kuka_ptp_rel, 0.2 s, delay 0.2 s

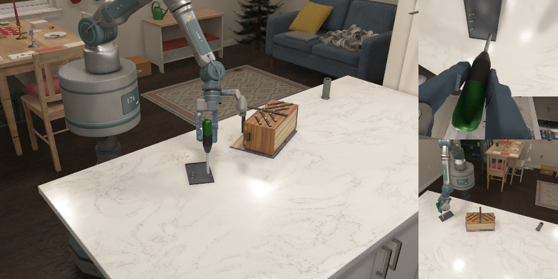R joints 12 53 97 -67 29 118, 638 -248 932, 18 -50 -85, 94 33 0, 36. Torso joints 305. Base. Camera 1124 -1556 1674, -31 83 -47, 94 35 -1

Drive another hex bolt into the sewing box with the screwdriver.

PTP_REL {A1 -0.10, A2 0.88, A3 -0.59, A4 -0.44, A5 -0.08, A6 0.61}
GRIP(0.0)
